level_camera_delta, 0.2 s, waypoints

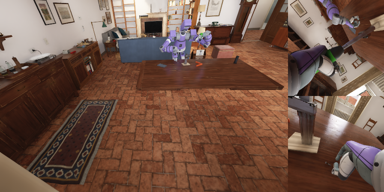R 526 784 2041, 18 98 -6, -26 -1 -97, 2, tips 17 35 106, 18 59 108, 6 44 74, -10 40 66. L 845 424 1998, -31 9 -94, 94 -8 -32, 0, tips 14 -39 123, 18 -47 124, 7 -40 76, -10 -39 73. Base. Camera 1571, -3 59 81, 100 5 0

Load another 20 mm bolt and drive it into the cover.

R501501500501501501501t500500500i500500500m500500501r500500500 L500500500501500500500t509474488i505524487m500499495r500498493 B500500500
